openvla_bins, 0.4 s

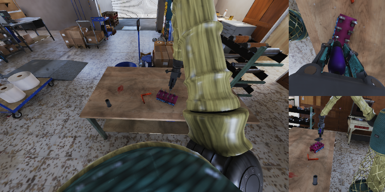R 260 -115 906, -1 68 73, 47 -64 61, 29. Base. Head -27 47. Camera 1618, 0 -68 -73

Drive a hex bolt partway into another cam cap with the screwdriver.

128 130 126 128 128 128 33 128 128 128 128 128
